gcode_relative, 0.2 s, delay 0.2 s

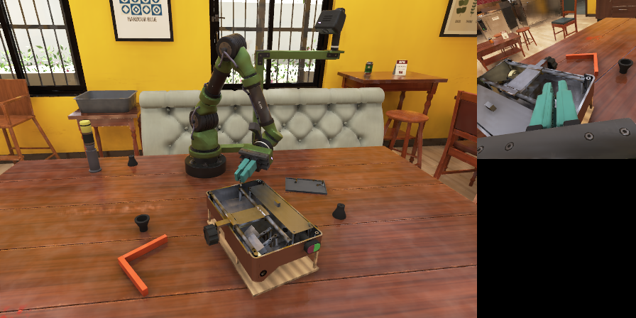R 355 98 149, 77 -59 -26, -61 -79 0, 8. Camera 1075 -5 535, -90 12 -42, 13 99 1

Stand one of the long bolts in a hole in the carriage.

G91 G1 X-0.5 Y0.2 Z-2.9 A0.0 B0.0 C0.0 S0.2
